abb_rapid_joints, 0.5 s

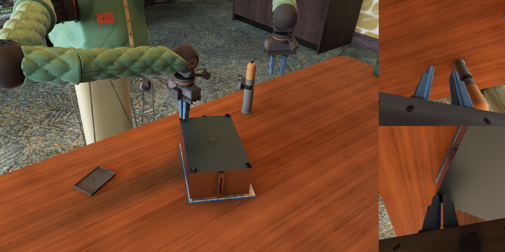R joints 92 29 -101 117 -93 81 -12, 624 20 140, -1 -1 -100, 99 17 -2, 6. L joints 98 72 -100 118 91 -87 15, 658 423 212, 0 0 -100, -50 -87 0, 28. Torso joints 637. Camera 1476 -539 791, -68 46 -57, 56 83 0
T_ROB_R: MoveAbsJ [92.0,28.8,-100.5,116.8,-93.2,81.5,-11.8], vmax, fine, tool0;
T_ROB_R: g_MoveTo 6.1;
T_ROB_L: MoveAbsJ [98.4,72.2,-99.7,117.5,91.0,-87.1,15.0], vmax, fine, tool0;
T_ROB_L: g_MoveTo 28.4;
Set_torso [636.8];

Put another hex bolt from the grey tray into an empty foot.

T_ROB_R: MoveAbsJ [93.6,25.5,-102.6,115.9,-93.6,86.3,-9.4], vmax, fine, tool0;
T_ROB_R: g_MoveTo 4.3;
